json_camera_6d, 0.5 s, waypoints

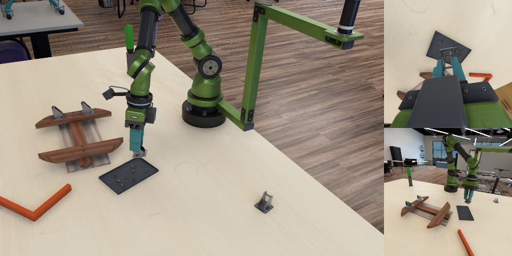R -156 44 977, -13 88 47, -9 46 -89, 24. Camera 674, 3 -84 -54
{"arm": {"position": [-0.156, 0.044, 0.977], "rotation": [0.988, 0.154, -0.018, -0.087, 0.457, -0.885], "gripper": 0.024}}

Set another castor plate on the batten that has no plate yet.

{"arm": {"position": [-0.256, 0.006, 1.013], "rotation": [0.932, 0.084, 0.353, 0.272, 0.484, -0.832], "gripper": 0.000}}
